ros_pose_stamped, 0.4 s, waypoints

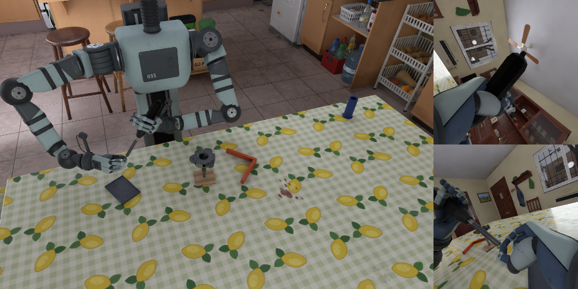R 375 -198 98, -19 95 -23, 95 24 21, 0, tips 15 34 90, 16 45 91, 6 38 52, -9 36 47. L 340 -137 251, -7 -78 62, -98 -6 -19, 0, tips 12 -47 98, 18 -44 104, 3 -42 103, -10 -42 103. Base. Camera 1212 -162 882, -69 25 -68, 34 94 1
right_pose: {position: {x: 0.3749, y: -0.1980, z: 0.0981}, orientation: {x: -0.428, y: -0.659, z: -0.443, w: 0.432}}
right_gripper: {position: 0.0000}
right_thumb: {thumb_x: 0.0149, thumb_y: 0.0342, thumb_z: 0.0897}
right_index: {index_x: 0.0158, index_y: 0.0450, index_z: 0.0909}
right_middle: {middle_x: 0.0056, middle_y: 0.0379, middle_z: 0.0523}
right_ring: {ring_x: -0.0091, ring_y: 0.0362, ring_z: 0.0472}
left_pose: {position: {x: 0.3405, y: -0.1370, z: 0.2515}, orientation: {x: 0.254, y: -0.356, z: 0.681, w: 0.588}}
left_gripper: {position: 0.0000}
left_thumb: {thumb_x: 0.0124, thumb_y: -0.0474, thumb_z: 0.0981}
left_index: {index_x: 0.0184, index_y: -0.0438, index_z: 0.1040}
left_middle: {middle_x: 0.0033, middle_y: -0.0423, middle_z: 0.1034}
left_ring: {ring_x: -0.0101, ring_y: -0.0421, ring_z: 0.1026}
base: {forward: 0.0000, left: 0.0000, turn_left: 0.000}

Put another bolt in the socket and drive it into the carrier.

right_pose: {position: {x: 0.3756, y: -0.1958, z: 0.0979}, orientation: {x: -0.427, y: -0.659, z: -0.443, w: 0.433}}
right_thumb: {thumb_x: 0.0149, thumb_y: 0.0381, thumb_z: 0.0877}
right_index: {index_x: 0.0159, index_y: 0.0427, index_z: 0.0895}
right_middle: {middle_x: 0.0056, middle_y: 0.0380, middle_z: 0.0523}
right_ring: {ring_x: -0.0086, ring_y: 0.0358, ring_z: 0.0471}
left_pose: {position: {x: 0.3403, y: -0.1370, z: 0.2524}, orientation: {x: 0.255, y: -0.357, z: 0.680, w: 0.587}}
left_thumb: {thumb_x: 0.0217, thumb_y: -0.0520, thumb_z: 0.0967}
left_index: {index_x: 0.0166, index_y: -0.0351, index_z: 0.1005}
left_middle: {middle_x: 0.0033, middle_y: -0.0410, middle_z: 0.1029}
left_ring: {ring_x: -0.0105, ring_y: -0.0418, ring_z: 0.1017}
base: {forward: -0.0001, left: -0.0006, turn_left: 0.000}
